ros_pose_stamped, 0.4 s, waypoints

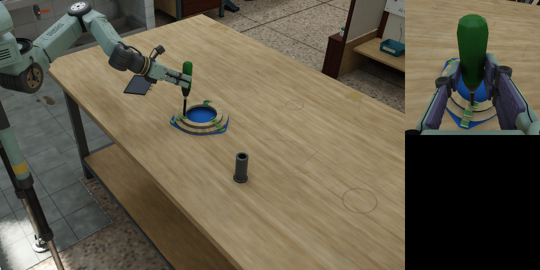R 706 -271 170, 81 -27 -51, -20 -96 20, 34. Base. Camera -43 -1311 927, 49 61 -62, 78 -63 0
pose: {position: {x: 0.7057, y: -0.2711, z: 0.1702}, orientation: {x: 0.869, y: -0.040, z: 0.475, w: 0.136}}
gripper: {position: 0.0337}
base: {forward: 0.0000, left: 0.0000, turn_left: 0.000}

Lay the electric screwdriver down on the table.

pose: {position: {x: 0.7051, y: -0.2713, z: 0.1705}, orientation: {x: 0.869, y: -0.040, z: 0.475, w: 0.136}}
gripper: {position: 0.0377}
base: {forward: 0.0000, left: -0.0003, turn_left: 0.000}
